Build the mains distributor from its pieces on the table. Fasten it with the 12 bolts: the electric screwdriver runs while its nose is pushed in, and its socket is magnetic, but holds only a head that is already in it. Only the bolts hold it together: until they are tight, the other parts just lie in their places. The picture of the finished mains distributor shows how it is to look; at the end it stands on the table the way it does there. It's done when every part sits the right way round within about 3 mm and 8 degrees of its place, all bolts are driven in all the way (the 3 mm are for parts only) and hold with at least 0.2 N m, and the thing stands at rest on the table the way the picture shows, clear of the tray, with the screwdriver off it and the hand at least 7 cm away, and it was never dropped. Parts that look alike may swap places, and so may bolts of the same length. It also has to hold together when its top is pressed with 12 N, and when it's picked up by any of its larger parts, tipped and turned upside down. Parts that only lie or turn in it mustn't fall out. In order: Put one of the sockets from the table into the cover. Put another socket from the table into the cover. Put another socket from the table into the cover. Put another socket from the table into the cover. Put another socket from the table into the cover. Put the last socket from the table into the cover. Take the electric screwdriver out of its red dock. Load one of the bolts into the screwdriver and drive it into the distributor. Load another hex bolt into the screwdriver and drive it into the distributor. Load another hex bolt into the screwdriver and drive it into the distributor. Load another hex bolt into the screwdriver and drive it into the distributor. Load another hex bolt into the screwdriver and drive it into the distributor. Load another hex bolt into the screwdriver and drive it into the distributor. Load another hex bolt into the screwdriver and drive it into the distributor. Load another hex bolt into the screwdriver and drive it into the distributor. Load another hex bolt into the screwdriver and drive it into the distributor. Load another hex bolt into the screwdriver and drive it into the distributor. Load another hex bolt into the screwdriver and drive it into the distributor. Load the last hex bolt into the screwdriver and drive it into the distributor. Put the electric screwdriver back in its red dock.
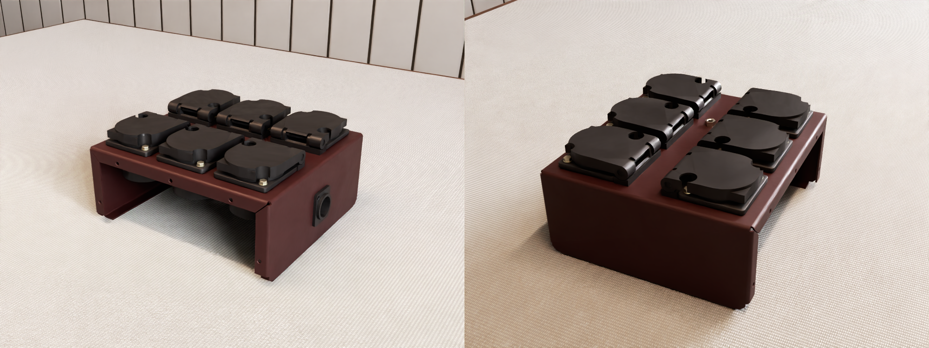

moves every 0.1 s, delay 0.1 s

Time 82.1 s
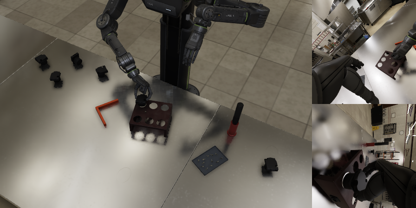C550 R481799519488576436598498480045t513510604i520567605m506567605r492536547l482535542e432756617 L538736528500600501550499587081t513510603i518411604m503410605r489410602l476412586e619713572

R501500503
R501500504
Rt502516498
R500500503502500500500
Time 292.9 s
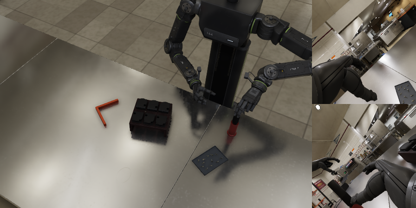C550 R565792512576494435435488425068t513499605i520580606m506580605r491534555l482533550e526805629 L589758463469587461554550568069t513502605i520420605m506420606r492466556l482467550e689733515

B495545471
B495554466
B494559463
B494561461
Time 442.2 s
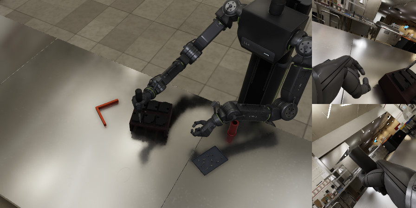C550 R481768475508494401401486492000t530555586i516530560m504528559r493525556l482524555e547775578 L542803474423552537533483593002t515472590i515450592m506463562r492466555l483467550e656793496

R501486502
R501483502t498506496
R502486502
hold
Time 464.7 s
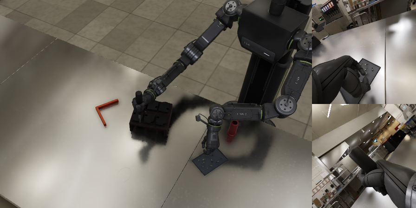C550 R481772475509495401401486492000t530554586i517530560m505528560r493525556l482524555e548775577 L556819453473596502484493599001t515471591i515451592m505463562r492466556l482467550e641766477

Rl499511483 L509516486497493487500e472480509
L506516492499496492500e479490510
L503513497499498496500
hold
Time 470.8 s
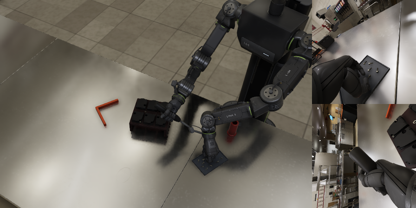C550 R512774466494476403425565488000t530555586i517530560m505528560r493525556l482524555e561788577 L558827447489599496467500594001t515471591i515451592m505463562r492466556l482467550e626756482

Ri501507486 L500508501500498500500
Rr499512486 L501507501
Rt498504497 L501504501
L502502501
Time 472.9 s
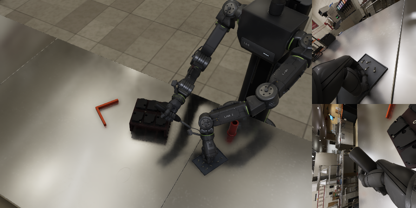C550 R512774466494476403425565488000t530555585i516530560m505528560r493525556l482524555e561788577 L557830447489599496464500593000t514467590i516455592m505463562r492466556l482467550e623758486

Lt501497498i501503498m500500498r500500498l500500498
Lm500500497r500500497
Lt501496498i501504498m500500497l500500498
Lt501495498m500500497r500500497l500500498
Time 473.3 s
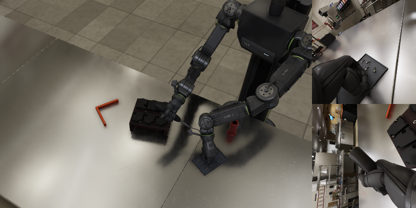C550 R512774466494476403425565488000t530555585i516530560m505528560r493525556l482524555e561788577 L557830447489599496464500593000t515467590i516456591m505463560r492466554l482467549e624758486

Lt500496498m500500497
Lt500497499r500500498l501500498
L502499501m500500498r499499498
L502498501l500499498
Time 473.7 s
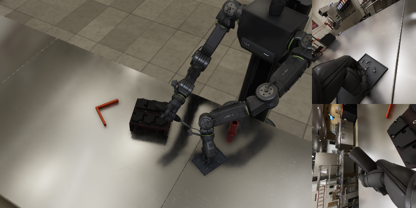C550 R512774466494476403425565488000t530555585i516530560m505528560r493525556l482524555e561788577 L557830447489599496464500593000t515466589i516456591m505463557r492467551l482467546e624758486

L502497501t500498500i500503499
L502495501r500499499
L502493502
L501492502i500502498
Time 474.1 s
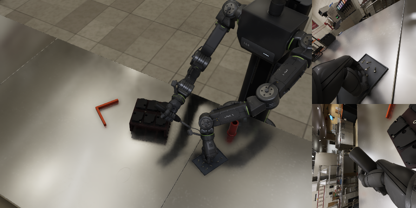C550 R512774466494476403425565488000t530555585i516530560m505528560r493525556l482524555e561788577 L558829447489599496464500593000t514466590i516456592m505463556r491465550l482466545e624758485

Ll500500501
Lm500500501r500500501
Ri502507487 Lt500499499
hold
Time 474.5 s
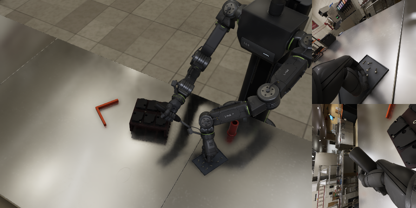C550 R512774466494476403425565488000t530555585i516530560m505528560r493525556l482524555e561788577 L558828447489599496464500593000t515466590i516455591m505463556r492465549l482466545e624757484

hold
Li500502499
Lm500500501
hold
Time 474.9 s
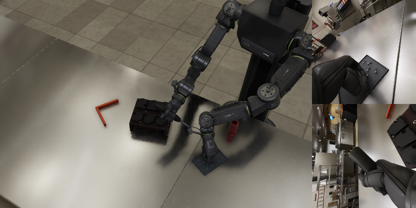C550 R512774466494476403425565488000t530555585i517530560m505528560r493525556l482524555e561788577 L558828447489599496464500593000t514466590i516456591m505463556r492465550l482466546e624757484

hold
Rt498505497
hold
hold
hold
hold
hold
hold
Lr500500501
hold
Rm500508487
hold
hold
hold
Rt499505497i501507486
hold
hold
Rm499509488
hold
hold
Rm500509488
Rl499511484
hold
Rt498505497
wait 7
Rr499512485 L502496501500500501500
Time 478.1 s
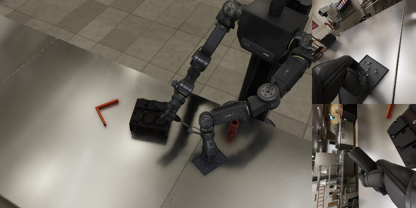C550 R512774466494476403425565488000t530555585i516530560m504528559r493525556l482524555e561788577 L558828447489599496464500593000t514466590i516456591m505463557r492465551l482466546e624757484

L502489502500501502500
Rm500509489 L502483504500503505500e511487485
L502484509502506509500
L503489514503510514500e527486474
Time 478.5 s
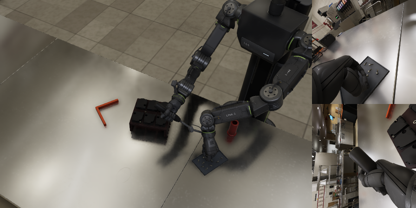C550 R512774466494476403425565488000t530555585i516530560m504528560r493525556l482524555e561788577 L557824448485599496465499594000t514466590i516456591m505463557r492465551l482466546e626755482

L503493518504512517500
Rr498512486 L502494520505513519500
Rl499510483 L502495521505514520500
L502494520505514521500
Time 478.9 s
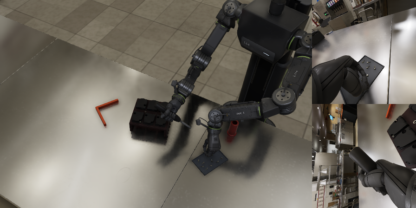C550 R512774466494476403425565488000t530555585i516530560m505528560r492525556l482524555e561787577 L557822453467594503479490597000t514466590i516456591m505463557r492465551l482466546e637751473

L502494520505515521500
L501494520505515521500
L500494520505515521500
Rt498506497r499512486 L500495520505514521500
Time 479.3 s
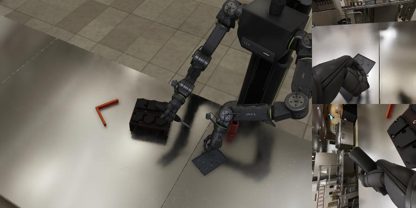C550 R512774466494476403425565488000t530555585i516530560m505528560r492525556l482524555e561787577 L557820460447584515499482598000t514466590i516456591m505463557r492465551l482466546e649752468

L501495519505514520500
Ri502507487 L501495519505514520500
L502495518504514519500t501499500
L502496516504512518500
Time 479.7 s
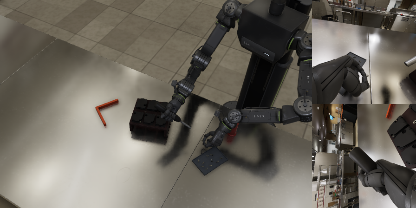C550 R512774466494476403425565488000t530555586i517530560m505528560r493525556l482524555e561787577 L556818467433569529519479596000t514466590i516456591m505463557r492465551l482466546e659756466

L502497514503509514500
L501498509502506510500
L501498506
hold
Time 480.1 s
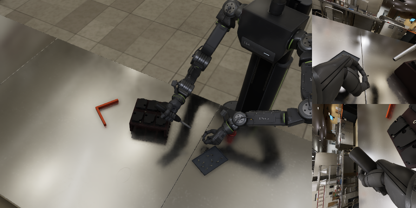C550 R512774466494476403425565488000t530555586i517530560m505528560r493525556l482524555e561787577 L556816471427557538532479593000t515466590i516456591m505463557r492465551l482466546e665761467

L500499502500501501500
Rt498505497 L500499501
Lt500499499
hold
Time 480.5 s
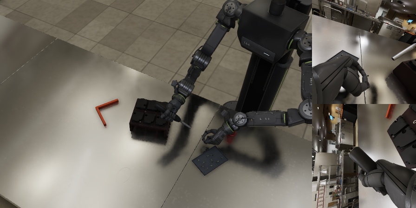C550 R512774466494476403425565488000t530555586i517530560m505528560r493525556l482524555e561787577 L556816471427556539533480592000t515466590i516456591m505463557r492465551l482466546e666762467

Ri501507487m501509488
hold
hold
hold
Rm500509488
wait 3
Rm499509488
hold
Lt499499500
hold
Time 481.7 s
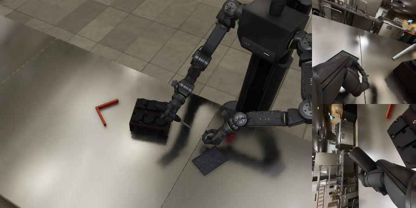C550 R512774466494476403425565488000t530555586i516530560m504528560r493525556l482524555e561787577 L556816471427556539533480592000t515466590i516456591m505463557r492465551l482466546e666762467

Rt497505496
Rr499512487 Li500502499
hold
Ri502507486
